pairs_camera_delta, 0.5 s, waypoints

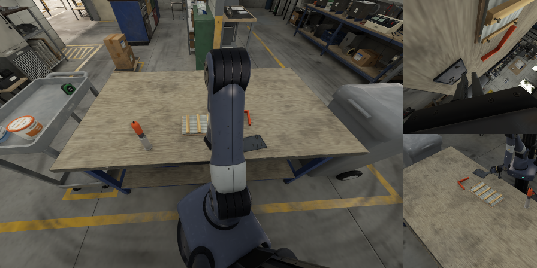R 205 12 768, 68 -9 73, -29 -94 16, 11. Base. Camera 688, 0 -60 -80

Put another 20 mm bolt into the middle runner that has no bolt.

position x=+15 y=+15 z=-5 rotation rx=-19.1 ry=-6.8 rz=-23.3 grip=+3 | base forward=+0 left=+0 turn_left=+0.0
